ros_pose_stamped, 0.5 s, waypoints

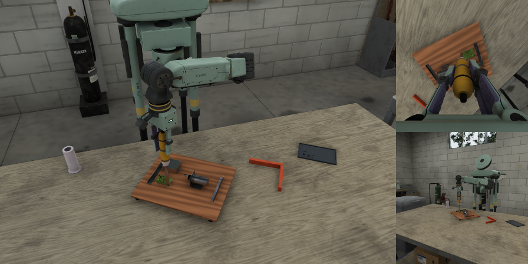R 659 -113 201, -3 0 -100, -87 -50 2, 29. Base. Camera 1392 -207 779, -78 22 -58, 28 96 -1
pose: {position: {x: 0.6588, y: -0.1127, z: 0.2014}, orientation: {x: 0.865, y: -0.502, z: -0.012, w: 0.005}}
gripper: {position: 0.0289}
base: {forward: 0.0000, left: 0.0000, turn_left: 0.000}

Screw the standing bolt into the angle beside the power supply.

pose: {position: {x: 0.6583, y: -0.1119, z: 0.1989}, orientation: {x: 0.865, y: -0.502, z: -0.012, w: 0.005}}
gripper: {position: 0.0002}
